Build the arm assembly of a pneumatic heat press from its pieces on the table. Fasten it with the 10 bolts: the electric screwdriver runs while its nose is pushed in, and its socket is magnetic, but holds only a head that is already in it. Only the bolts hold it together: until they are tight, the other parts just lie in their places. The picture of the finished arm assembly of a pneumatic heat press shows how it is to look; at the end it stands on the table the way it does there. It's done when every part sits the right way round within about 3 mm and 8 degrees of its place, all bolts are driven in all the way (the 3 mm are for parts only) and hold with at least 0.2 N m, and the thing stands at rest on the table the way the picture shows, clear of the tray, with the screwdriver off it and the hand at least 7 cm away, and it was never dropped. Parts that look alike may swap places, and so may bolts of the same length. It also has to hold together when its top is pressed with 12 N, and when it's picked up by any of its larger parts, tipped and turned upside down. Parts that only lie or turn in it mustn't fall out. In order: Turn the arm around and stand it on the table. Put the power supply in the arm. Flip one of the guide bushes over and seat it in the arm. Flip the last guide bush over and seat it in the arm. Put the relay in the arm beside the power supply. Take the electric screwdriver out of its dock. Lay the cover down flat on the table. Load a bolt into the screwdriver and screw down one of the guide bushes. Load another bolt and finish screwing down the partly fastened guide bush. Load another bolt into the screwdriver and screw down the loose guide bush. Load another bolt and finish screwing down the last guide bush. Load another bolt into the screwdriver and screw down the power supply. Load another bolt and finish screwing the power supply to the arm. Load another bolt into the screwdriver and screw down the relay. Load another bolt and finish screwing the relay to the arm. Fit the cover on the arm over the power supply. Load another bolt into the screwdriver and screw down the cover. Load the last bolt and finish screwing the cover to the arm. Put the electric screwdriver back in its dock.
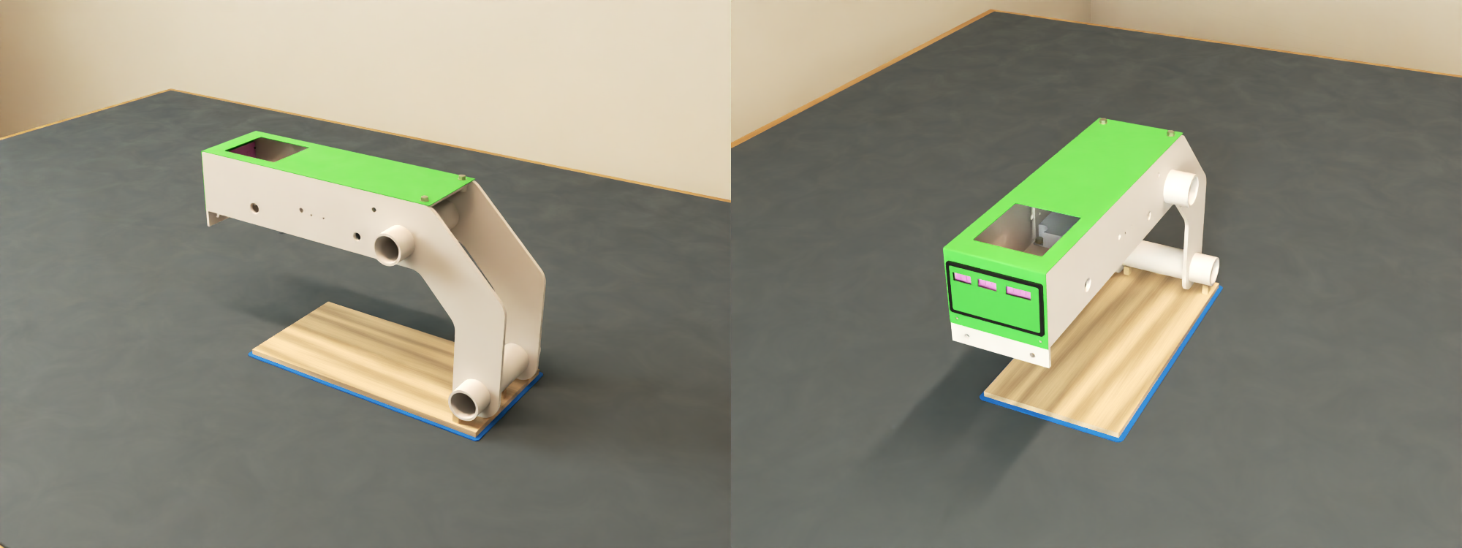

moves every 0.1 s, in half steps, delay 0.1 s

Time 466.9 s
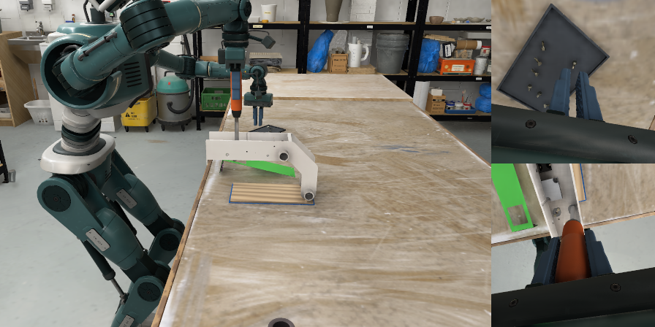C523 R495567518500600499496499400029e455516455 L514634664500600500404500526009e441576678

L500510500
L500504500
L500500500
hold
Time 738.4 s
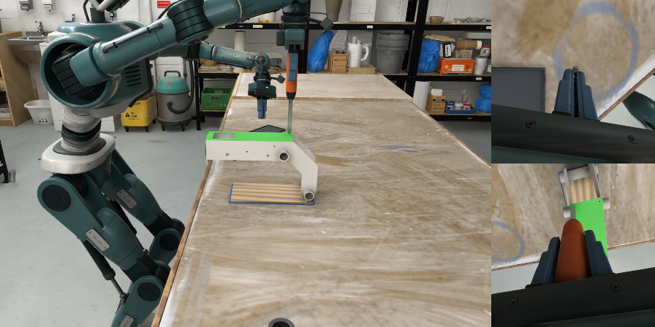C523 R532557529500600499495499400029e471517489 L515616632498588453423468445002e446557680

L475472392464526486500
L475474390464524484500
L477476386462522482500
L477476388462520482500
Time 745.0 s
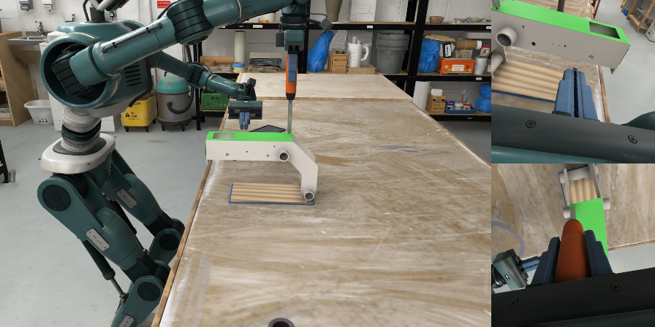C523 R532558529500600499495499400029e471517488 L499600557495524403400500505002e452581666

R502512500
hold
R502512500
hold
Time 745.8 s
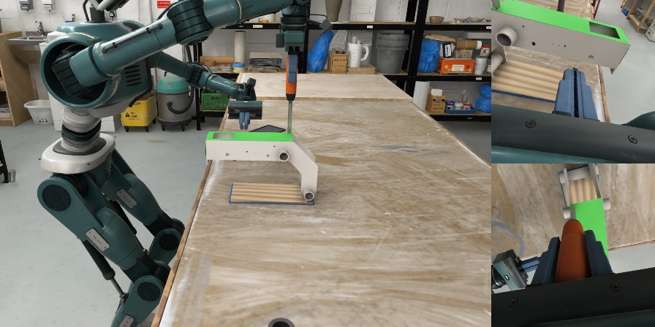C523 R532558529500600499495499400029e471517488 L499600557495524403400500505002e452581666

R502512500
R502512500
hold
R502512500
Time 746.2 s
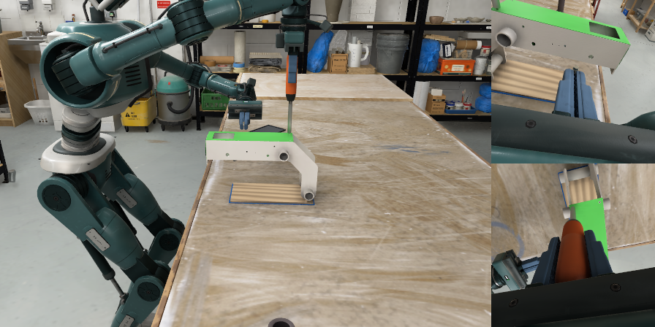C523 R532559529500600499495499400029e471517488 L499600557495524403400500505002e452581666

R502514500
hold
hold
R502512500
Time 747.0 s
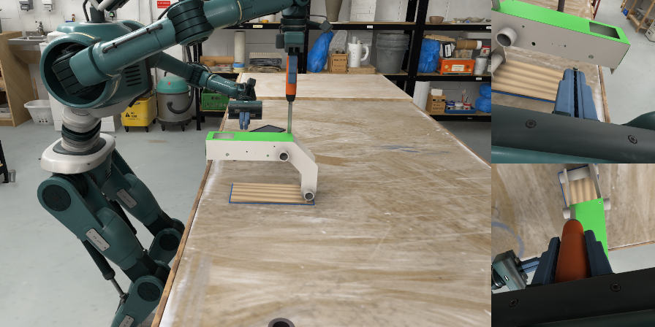C523 R532559529500600499495499400029e471517488 L499600557495524403400500505002e452581666

hold
hold
hold
hold
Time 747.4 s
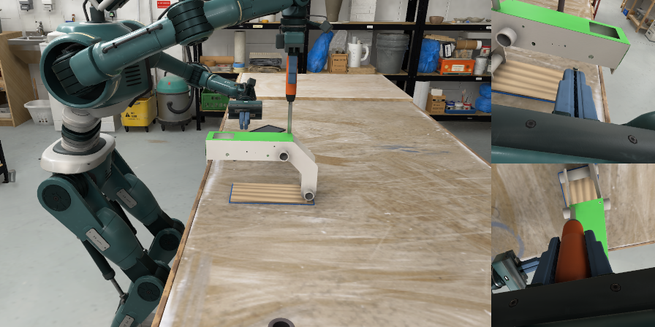C523 R532559529500600499495499400029e471517488 L499600557495524403400500505002e452581666

hold
hold
hold
hold
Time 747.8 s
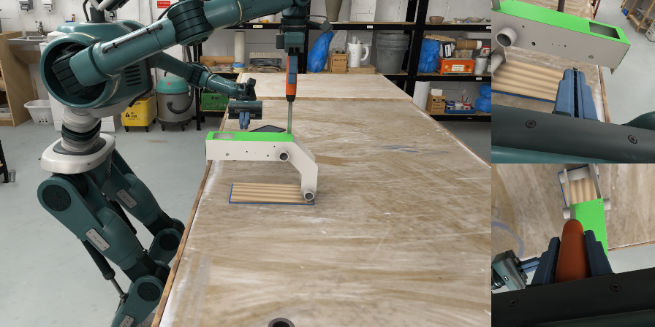C523 R532559529500600499496499400029e471517488 L499600557495524403400500505002e452581666

hold
hold
hold
hold
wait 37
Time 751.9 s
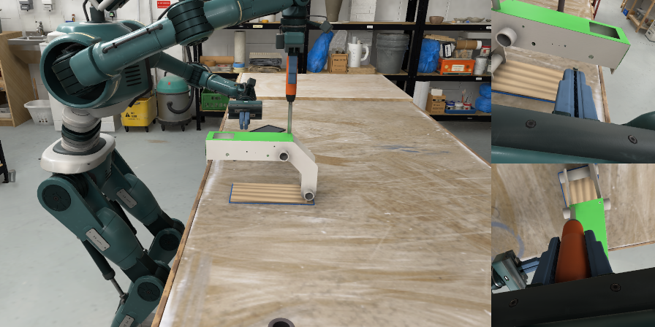C523 R532559529500600499495499400029e471517488 L499600557495524403400500505002e452581666

hold
R502506500
R502500502
R500488502
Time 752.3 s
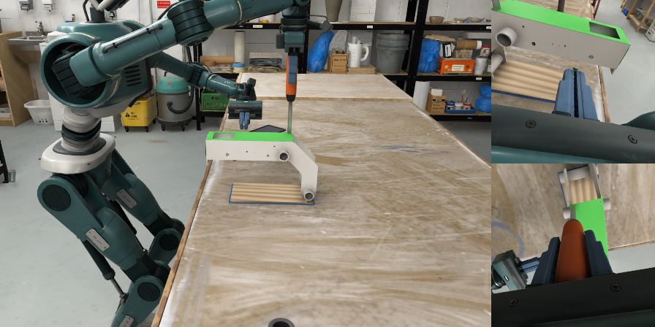C523 R532559529500600499495499400029e471517488 L499600557495524403400500505002e452581666

R498474504
R488454510
R476442520500500498500
R460444532
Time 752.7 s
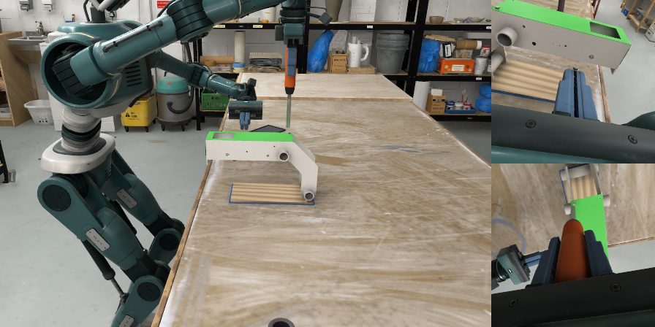C523 R530551531500600499495499400029e470514490 L499600557495524403400500505002e452581666

R446454543
R433468555
R425480563
R423496565
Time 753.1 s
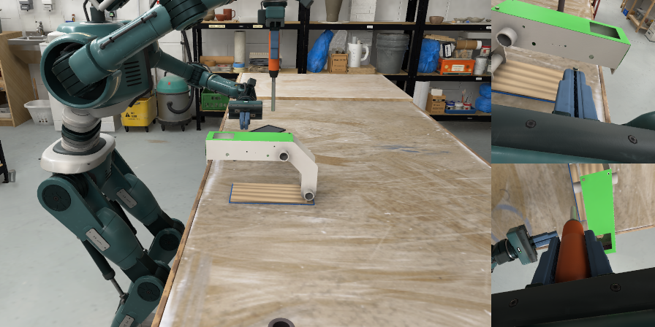C523 R517544542501600499495499400029e467508490 L499600557495524403400500505002e452581666

R423510565
R431526557
R441538547502500502500
R458544534
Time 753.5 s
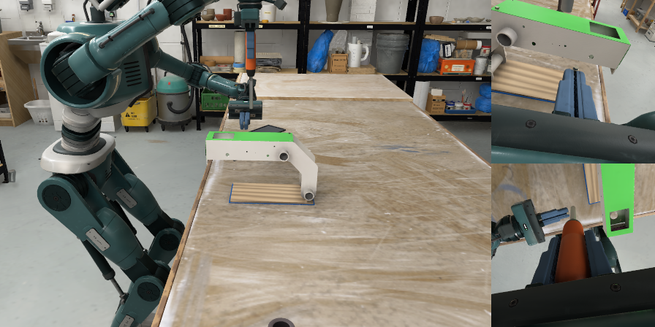C523 R502549554501600499495499400029e466507490 L499600557495524403400500505002e452581666

R476542520500500502500
R490532510
R498520504
R500508500
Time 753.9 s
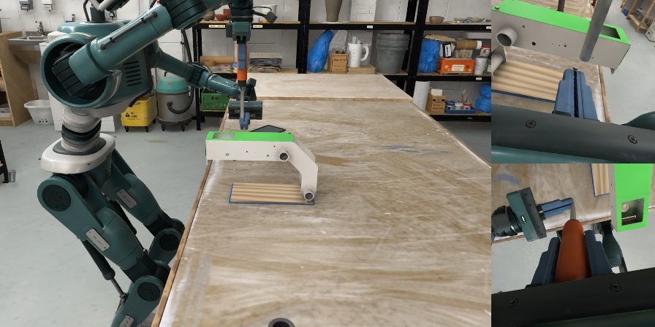C523 R499556557500600499495499400029e468509490 L499601557495524403400500505002e452581666

hold
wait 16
R502500500
R504504500
R506508498
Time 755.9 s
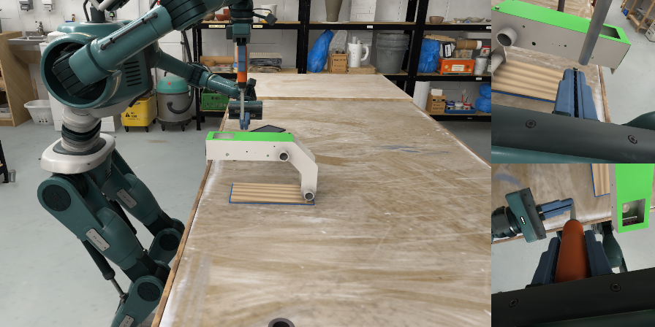C523 R499557557500600499495499400029e468509490 L499601557495524403400500505002e452581666

R506510498
R506508498500490500500e500500500
R504504500500474500500
R500500502500458500500
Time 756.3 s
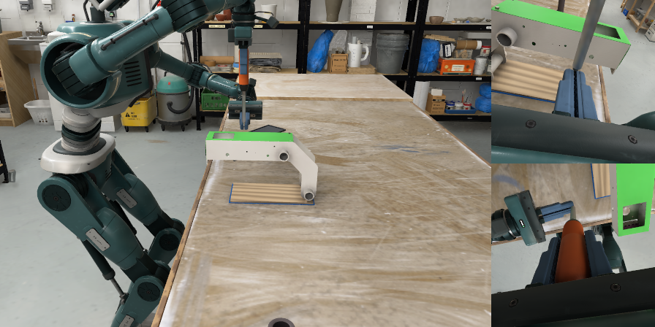C523 R500559557499600499501499400029e468510490 L499601557496524403400500505002e452581666

R498500502500446498500
R498500500502438498500
R500500498502436500500
R500500498500436500500
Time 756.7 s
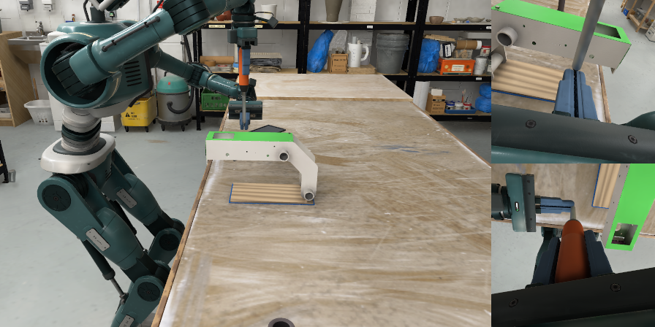C523 R500559557500600499540499408029e469513489 L499601557495524403400500505002e452581666

R502500500500438500500
R502500500500436500500
R502500502500438500500
R500498502500438500500
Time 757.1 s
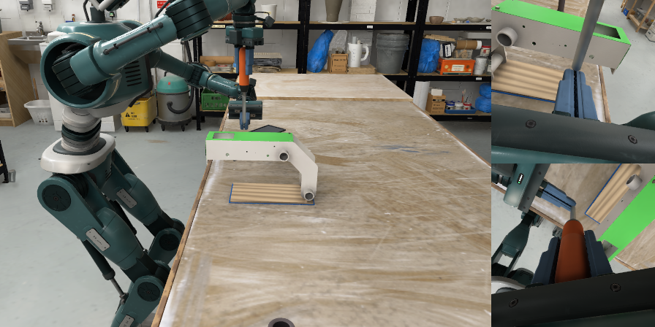C523 R501559557500600499577499436029e471516490 L499600557496524403400500504002e452581666

R498498502500436498500
R498500500502436498500
R500500498502438500500
R500500500502446500500
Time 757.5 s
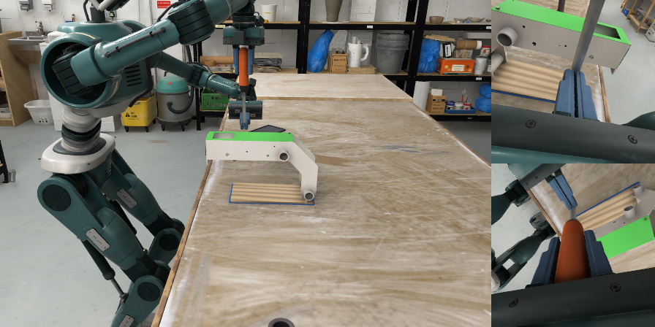C523 R500559558501600499596499472029e472517489 L499601557496524403400500504001e452581666

R500500500500458500500
R500500500500472500500
hold
hold
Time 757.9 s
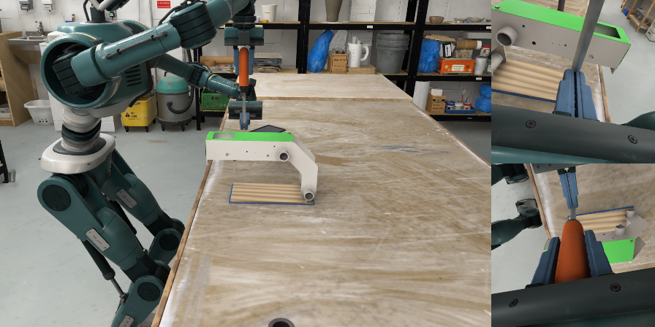C523 R500559558501600499600500504029e472519489 L499601557495524403400500505001e452581666

hold
hold
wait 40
L500498500500500500514
L500498500500500500507
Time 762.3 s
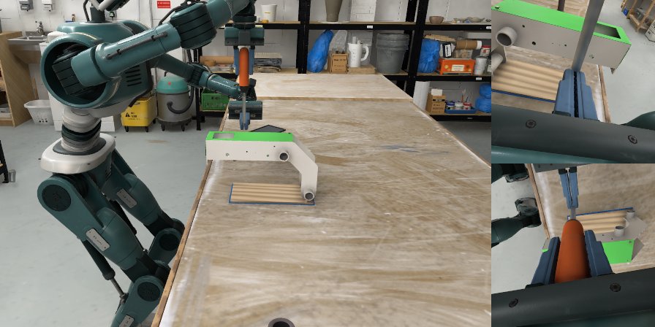C523 R500559558501600499600499504029e472519489 L499601557495524403400500505002e452581666

hold
R500498500
R500496500
R500492500
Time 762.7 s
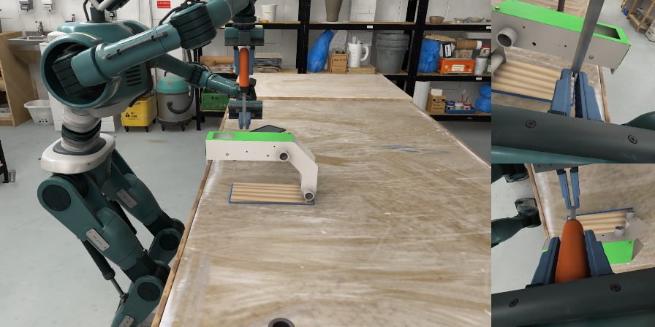C523 R500559558501600499600499504029e472519489 L499600557495524403400500505007e452581666

R500486498500502500500
R504474494500512500500 L500502506
R510462486500524500500 L500502514500500500540
R518454472500538500500 L502498530500500500540
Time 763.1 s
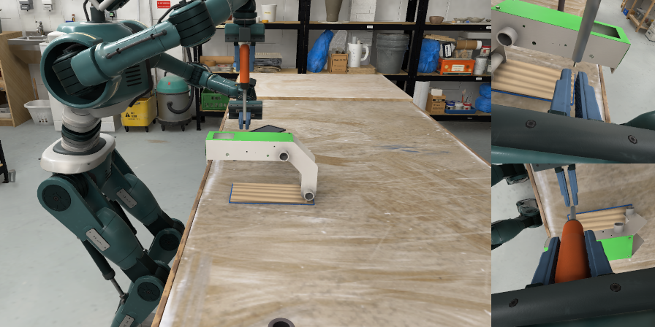C523 R501555556500600499600500495029e471517489 L499601558496524403400500504010e452581667

R526452458500552498500e478460486 L502488544500500500540
R537458448500560498500e472454482 L503468554
R543466442500564498500 L501446558
R545474436500566500500 L503424554e484452534
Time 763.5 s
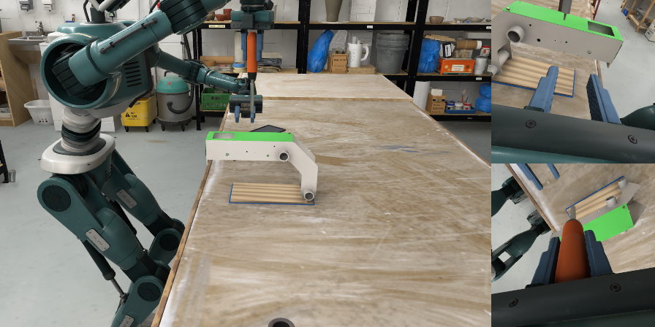C523 R509546546501600499589499455029e467510486 L500594569496524403400500504046e447577673

R545482434500566500500 L504410546
R545488432500566498500 L504398540
R543494434500566498500 L502402534
R543500434500566500500 L500410528
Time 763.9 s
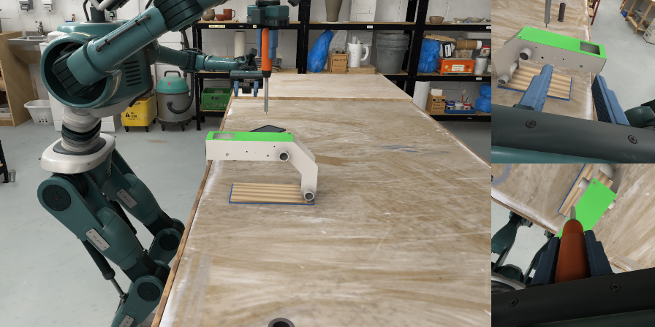C523 R518544531501600499558499418029e466509481 L501574578496524403400499504050e445567678

R545506434500566500500 L500422524
R543516438500564500500 L500442518
R539526446500560498500 L500462512
R528534460500548498500 L500482506
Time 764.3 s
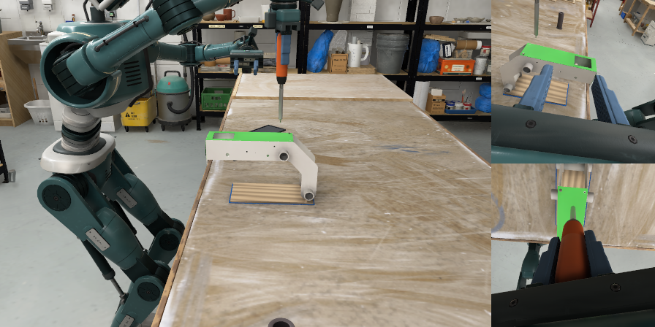C523 R527547518501600499514499401029e466511478 L501561582496524403400500504050e445562680

R518536472500536500500
R510530486500522500500
R504522496500510500500 L500500500
R500510500
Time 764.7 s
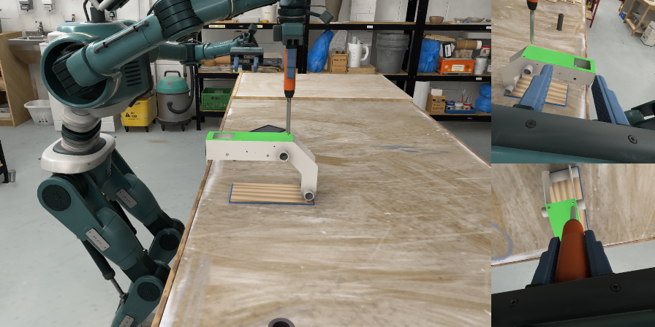C523 R530554514501600499496499400029e467514476 L501561582496524403400499504050e445562680

hold
R500498500500500500500 L500500500
hold
hold
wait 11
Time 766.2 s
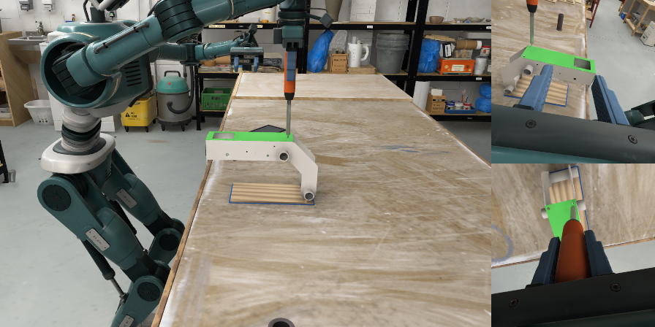C523 R530554514500600499496499400029e467514476 L501561582496524403400500505050e445562680

hold
hold
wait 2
R502498500
R504500500
